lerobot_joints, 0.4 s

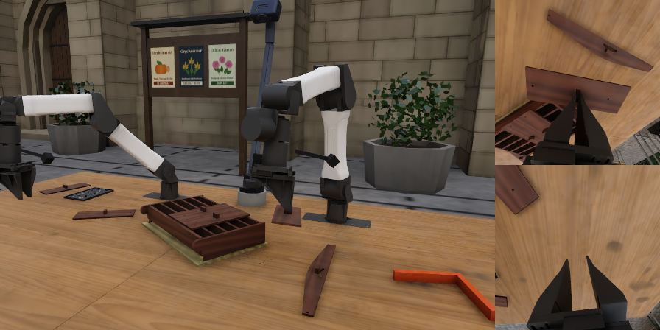R joints -33 48 45 84 90 43, 451 -518 86, 6 -4 -100, 97 25 5, 31. L joints 20 6 98 69 90 -56, 359 231 121, 12 -5 -99, 97 24 10, 6. Camera 1119 433 368, -91 -37 -19, -38 93 1
{"right_j1.pos": -33.0, "right_j2.pos": 47.5, "right_j3.pos": 45.0, "right_j4.pos": 83.6, "right_j5.pos": 90.1, "right_j6.pos": 42.7, "right_grip.pos": 41, "left_j1.pos": 19.8, "left_j2.pos": 5.7, "left_j3.pos": 98.2, "left_j4.pos": 68.8, "left_j5.pos": 89.8, "left_j6.pos": -56.5, "left_grip.pos": 9}

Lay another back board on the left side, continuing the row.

{"right_j1.pos": -44.2, "right_j2.pos": 48.1, "right_j3.pos": 45.0, "right_j4.pos": 82.9, "right_j5.pos": 90.1, "right_j6.pos": 38.0, "right_grip.pos": 41, "left_j1.pos": 31.2, "left_j2.pos": 14.8, "left_j3.pos": 87.9, "left_j4.pos": 71.6, "left_j5.pos": 91.1, "left_j6.pos": -70.4, "left_grip.pos": 0}
